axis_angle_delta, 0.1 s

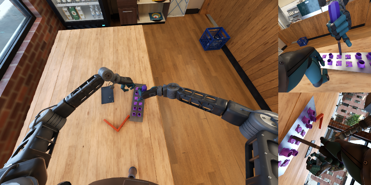R 507 50 136, 59 75 -29, -79 62 0, 0, tips 66 95 79, 21 30 72, 5 27 64, -12 29 63. L 521 117 60, -22 -13 -97, -53 85 0, 3, tips 18 -34 106, 18 -60 108, 7 -43 74, -10 -40 66. Base. Head 7 66. Camera 220 7 705, 41 5 -91, 12 -99 0

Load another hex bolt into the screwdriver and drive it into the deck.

right position: 0.0 0.0 -0.5; rotation: -0.54 -0.82 -0.20 0.2; thumb: -0.2 0.1 0.1; index: 0.0 0.0 -0.5; middle: 0.0 0.3 -0.4; ring: 0.0 0.3 -0.4
left position: 0.0 0.0 0.0; thumb: 0.0 0.0 0.0; index: 0.0 0.0 0.0; middle: 0.0 0.0 0.0; ring: 0.0 -0.1 0.0
base: 0.0 0.0 0.0
